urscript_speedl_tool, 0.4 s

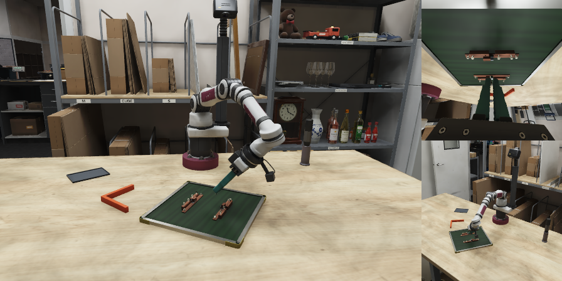R 30 371 823, -59 77 25, -46 -7 -89, 6. Camera 1212, 0 25 97, 100 -2 0

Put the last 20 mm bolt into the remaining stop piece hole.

speedl(in_tool([0.091, -0.042, -0.013, -0.32, -0.12, 0.12]), a=5)
rq_move(255)
